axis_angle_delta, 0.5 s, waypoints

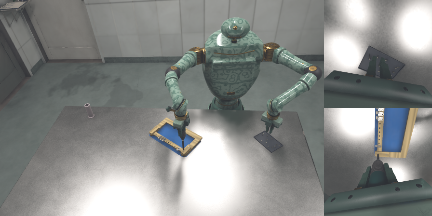R 656 -334 204, -1 -1 -100, -93 38 1, 35. L 512 192 49, 0 1 -100, 65 76 1, 11. Base. Camera 1646 -253 1282, -74 -13 -66, -8 99 -11

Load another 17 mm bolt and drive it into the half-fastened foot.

right position: 0.0 0.1 0.5; rotation: -0.42 -0.90 0.11 0.3; gripper: 2.5
left position: 0.0 0.0 0.0
base: 0.0 0.0 0.0
